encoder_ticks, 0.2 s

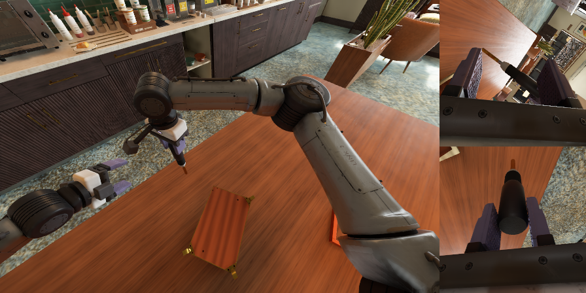R joints 98 20 -87 91 98 -95 -53, 530 -32 276, 0 1 -100, 82 57 0, 34. L joints 86 57 -94 116 73 -26 -66, 546 148 216, 51 -69 -52, 45 -30 84, 70. Torso joints 261. Base. Head -27 54. Camera 225 -33 641, 52 -27 -81, -45 -89 0
3163,2272,1062,3080,3163,963,1440,34,3023,2696,981,3373,2880,1752,1300,70,261,0,0,2048,1741,2662

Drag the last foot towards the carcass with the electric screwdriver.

3159,2216,1059,3059,3157,973,1473,0,2975,2698,986,3403,2696,1822,1227,70,264,0,0,2048,1740,2661
